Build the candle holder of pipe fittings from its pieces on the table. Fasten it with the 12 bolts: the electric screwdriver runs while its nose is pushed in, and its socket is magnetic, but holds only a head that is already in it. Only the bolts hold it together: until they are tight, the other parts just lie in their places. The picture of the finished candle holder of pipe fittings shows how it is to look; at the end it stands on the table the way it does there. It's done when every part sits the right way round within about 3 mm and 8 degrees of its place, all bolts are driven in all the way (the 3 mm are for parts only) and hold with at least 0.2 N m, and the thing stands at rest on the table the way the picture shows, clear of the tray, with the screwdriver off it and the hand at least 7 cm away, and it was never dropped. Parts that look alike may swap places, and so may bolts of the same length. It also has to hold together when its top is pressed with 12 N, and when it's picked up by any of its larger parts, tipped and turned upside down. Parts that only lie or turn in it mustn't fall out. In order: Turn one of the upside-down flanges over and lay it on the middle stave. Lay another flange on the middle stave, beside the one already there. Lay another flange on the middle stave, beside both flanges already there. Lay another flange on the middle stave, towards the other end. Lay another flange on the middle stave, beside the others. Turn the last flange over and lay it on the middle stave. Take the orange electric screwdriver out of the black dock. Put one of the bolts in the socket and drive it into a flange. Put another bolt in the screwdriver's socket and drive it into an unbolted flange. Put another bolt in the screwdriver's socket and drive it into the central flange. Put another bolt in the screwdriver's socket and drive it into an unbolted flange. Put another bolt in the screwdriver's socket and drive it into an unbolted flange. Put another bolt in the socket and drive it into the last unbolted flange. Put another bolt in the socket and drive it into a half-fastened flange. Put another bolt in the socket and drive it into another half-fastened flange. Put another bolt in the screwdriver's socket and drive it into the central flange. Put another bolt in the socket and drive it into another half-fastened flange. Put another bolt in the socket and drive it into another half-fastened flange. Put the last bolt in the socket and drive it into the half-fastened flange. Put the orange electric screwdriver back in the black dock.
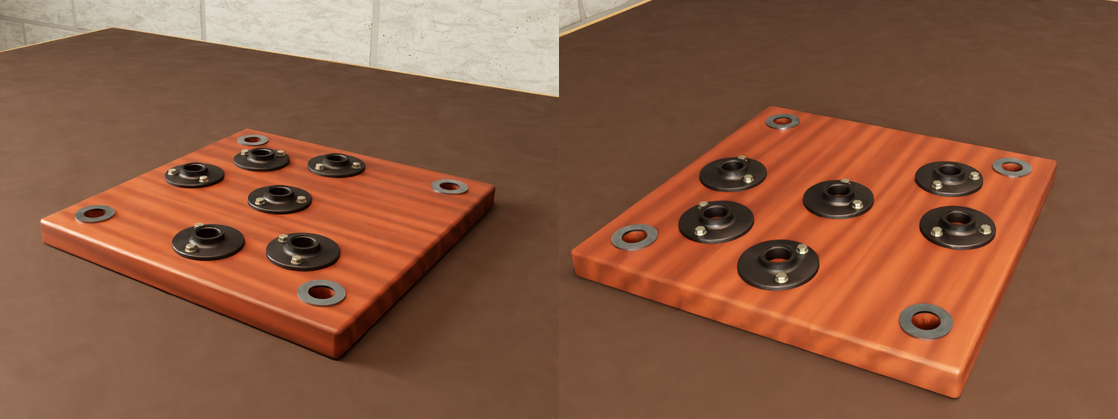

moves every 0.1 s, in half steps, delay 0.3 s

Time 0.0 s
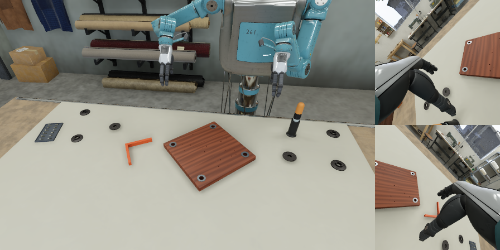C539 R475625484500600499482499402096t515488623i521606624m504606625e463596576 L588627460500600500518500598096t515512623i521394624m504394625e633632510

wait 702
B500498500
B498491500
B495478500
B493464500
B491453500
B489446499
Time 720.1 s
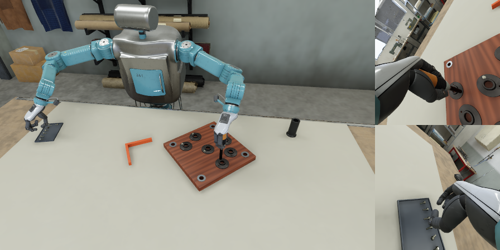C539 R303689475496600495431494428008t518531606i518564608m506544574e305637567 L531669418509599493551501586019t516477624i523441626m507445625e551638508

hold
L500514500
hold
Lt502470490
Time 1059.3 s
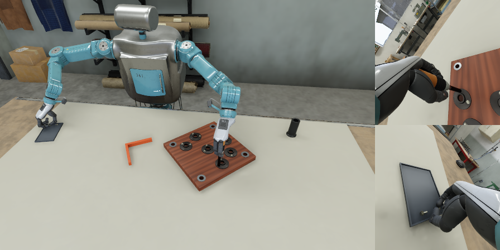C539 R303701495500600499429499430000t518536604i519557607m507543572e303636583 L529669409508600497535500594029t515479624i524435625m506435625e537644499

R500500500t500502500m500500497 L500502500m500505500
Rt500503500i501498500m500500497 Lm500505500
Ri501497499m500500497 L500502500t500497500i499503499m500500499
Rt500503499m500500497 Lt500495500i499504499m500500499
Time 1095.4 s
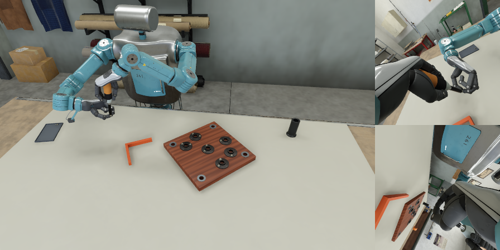C539 R408660459580537453551500586000t518540606i519554608m507545564e338654524 L412633454485599504593512535021t515477624i524439626m506443626e493630484

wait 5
L499500502
Ri501497498 L499502502
L499502502500498500500
L499502502502494501500
L497500501503488499500
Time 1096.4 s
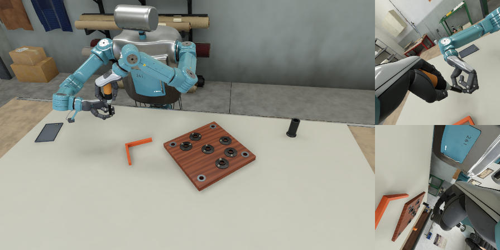C539 R408660459580537453551500586000t518540606i519554608m507545564e338654524 L412633455485599504593513535021t515477624i524439626m506443625e494630484

L498500499501484496500
L498498499501488498500
hold
L502498501499504502500
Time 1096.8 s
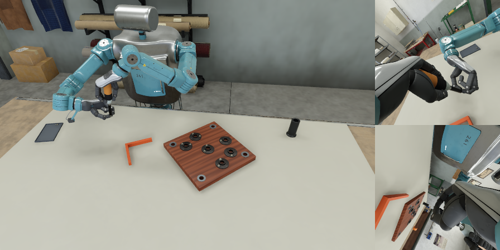C539 R408660459580537453551500586000t518540606i519554608m507545564e338654524 L411634455486599504591512540021t515477624i524439626m506443625e494630485

L502498501497512501500
L502498501497518503500
L500498500497518503500
L500498500499518504500
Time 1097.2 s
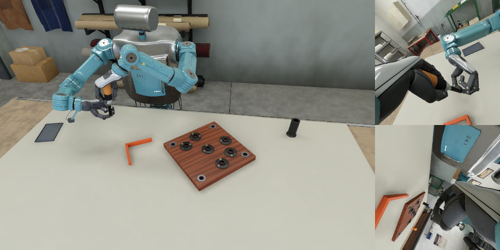C539 R408660459580537453551500586000t518540606i519554608m507545564e338654524 L411634455486599504589511543021t515477624i524439626m506443625e494630484

L498498499499518504500
L500498500499514504500t501488498
L500498500
L502498501501496498500e506492500
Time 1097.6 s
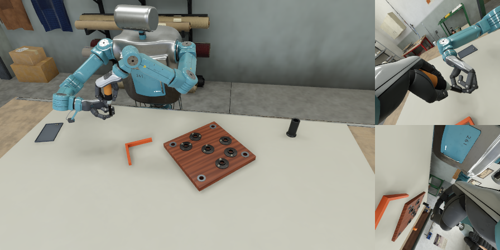C539 R408660459580537453551500586000t518540606i519554608m507545564e338654524 L411634455484599504594514531021t515477624i524439626m506443625e493631485

L502498501501486496500i499507498
L502498501501484498500
L499500502501488498500
hold
